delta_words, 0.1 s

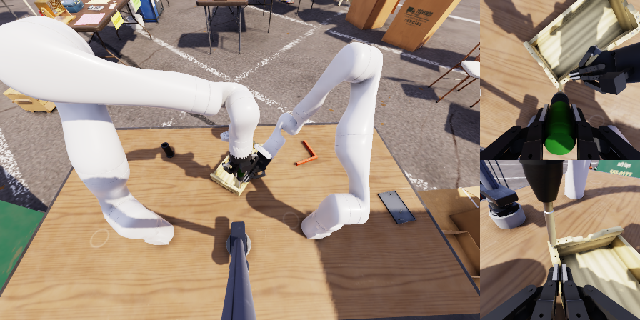R 37 734 374, -58 61 -53, -67 0 74, 4. L 1 581 326, -1 100 0, 93 1 37, 32. Camera 1573, 0 84 54, 100 0 0

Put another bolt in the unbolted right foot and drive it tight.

R down 3 tipaway 0 open 1 L up 1 close 32
